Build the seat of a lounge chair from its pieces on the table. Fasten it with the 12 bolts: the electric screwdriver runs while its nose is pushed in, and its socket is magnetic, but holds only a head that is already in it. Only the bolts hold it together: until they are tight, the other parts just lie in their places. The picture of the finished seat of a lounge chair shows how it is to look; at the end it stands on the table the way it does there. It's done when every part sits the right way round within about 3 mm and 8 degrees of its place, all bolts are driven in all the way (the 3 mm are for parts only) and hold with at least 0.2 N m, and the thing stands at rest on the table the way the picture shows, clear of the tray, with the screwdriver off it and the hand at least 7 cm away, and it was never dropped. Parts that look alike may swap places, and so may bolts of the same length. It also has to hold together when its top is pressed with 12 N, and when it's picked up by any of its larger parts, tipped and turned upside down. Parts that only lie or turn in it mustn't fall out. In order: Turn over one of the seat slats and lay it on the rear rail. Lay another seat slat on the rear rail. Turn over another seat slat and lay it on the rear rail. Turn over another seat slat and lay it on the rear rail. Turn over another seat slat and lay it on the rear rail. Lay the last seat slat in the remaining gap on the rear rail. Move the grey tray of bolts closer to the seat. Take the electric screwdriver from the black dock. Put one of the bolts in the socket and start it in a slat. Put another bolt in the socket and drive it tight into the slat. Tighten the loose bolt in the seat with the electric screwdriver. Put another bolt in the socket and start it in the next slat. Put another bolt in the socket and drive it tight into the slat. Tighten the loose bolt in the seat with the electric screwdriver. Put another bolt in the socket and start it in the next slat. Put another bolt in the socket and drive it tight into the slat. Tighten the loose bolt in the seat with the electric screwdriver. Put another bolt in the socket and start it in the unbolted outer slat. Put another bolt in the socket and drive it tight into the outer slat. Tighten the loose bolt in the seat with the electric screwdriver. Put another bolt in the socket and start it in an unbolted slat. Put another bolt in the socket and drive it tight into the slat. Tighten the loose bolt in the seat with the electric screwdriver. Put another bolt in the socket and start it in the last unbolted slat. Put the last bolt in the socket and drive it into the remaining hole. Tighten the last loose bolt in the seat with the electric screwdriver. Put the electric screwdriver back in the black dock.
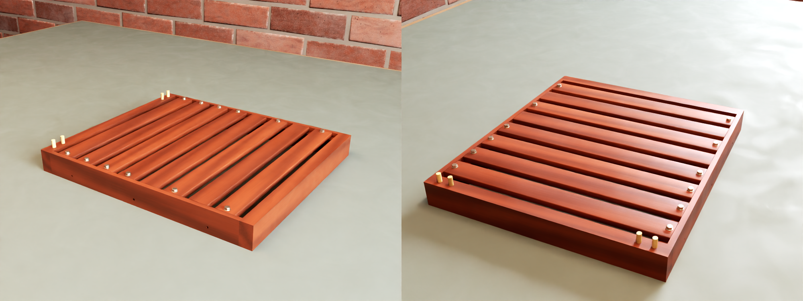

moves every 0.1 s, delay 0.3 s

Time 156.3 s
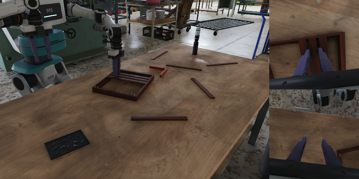C528 R389589493500600499571501570051e325539457 L475633545497600502537499593029e447554612

L485474506
L480469508e508480517
L478469509
L480473508
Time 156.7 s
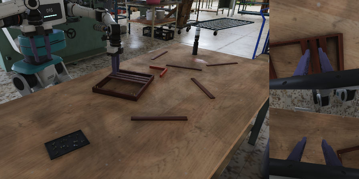C528 R389589493500600500571501570051e325539457 L473628545498600502537499593029e448551614

L486481506
L492488503
hold
hold
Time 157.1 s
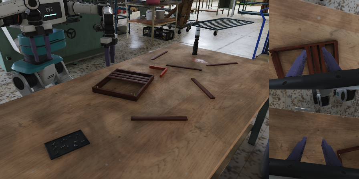C528 R389589493500600500571501570051e325538457 L465616549498600502537499593052e451543621

hold
hold
hold
hold
